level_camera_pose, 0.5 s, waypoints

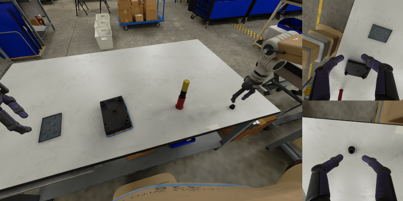R 478 510 432, 0 100 -1, -95 0 -30, 49, tips 0 -33 146, 0 32 147. L -371 315 183, -1 100 -1, -65 0 76, 44, tips 0 30 146, 0 -30 146. Base. Head -15 50. Camera 591, 0 77 64, 100 0 0
R619627358500600499405500470049t500500500i500500500 L407579296499600499435500576044t500500500i500500500 B500500500 E500500

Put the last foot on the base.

R620636359500600500404500471049i500499500 L407578296499600500435500576044t500501500 E501500
